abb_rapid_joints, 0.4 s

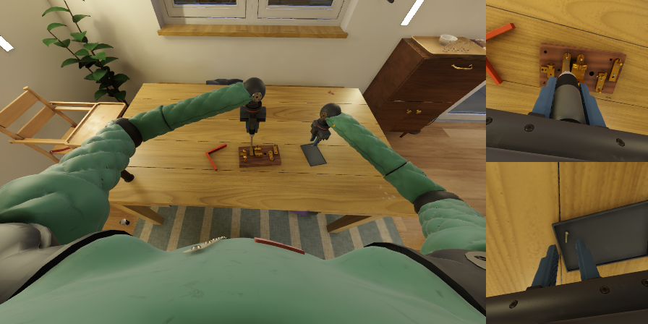R joints 32 46 -42 96 -126 93 109, 750 -378 42, -1 0 -100, -97 -23 0, 26. L joints 60 26 -72 107 64 -100 74, 686 -18 190, 0 -1 -100, 0 -100 1, 31. Torso joints 781. Camera 134 0 766, 54 3 -84, 4 -100 0
T_ROB_R: MoveAbsJ [32.3,46.4,-41.8,95.9,-125.7,92.6,108.8], vmax, fine, tool0;
T_ROB_R: g_MoveTo 26.3;
T_ROB_L: MoveAbsJ [59.5,26.4,-71.7,107.2,64.5,-100.0,73.9], vmax, fine, tool0;
T_ROB_L: g_MoveTo 30.8;
Set_torso [780.7];

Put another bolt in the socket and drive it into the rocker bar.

T_ROB_L: MoveAbsJ [59.3,26.7,-71.8,107.8,64.1,-99.9,74.1], vmax, fine, tool0;
T_ROB_L: g_MoveTo 20.8;
